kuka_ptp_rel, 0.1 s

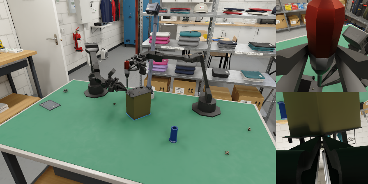R joints 36 1 124 92 56 63, 291 -94 957, -10 95 -29, -99 -9 6, 2. L joints 83 19 69 -67 56 -105, 282 -80 1100, 82 -48 -30, -51 -86 0, 33. Camera 1341 318 1507, -85 -26 -45, -29 96 0

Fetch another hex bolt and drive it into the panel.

R: GRIP(0.0)
L: PTP_REL {A1 0.00, A2 -0.08, A3 0.31, A4 -0.16, A5 -0.05, A6 0.27}
L: GRIP(27.9)
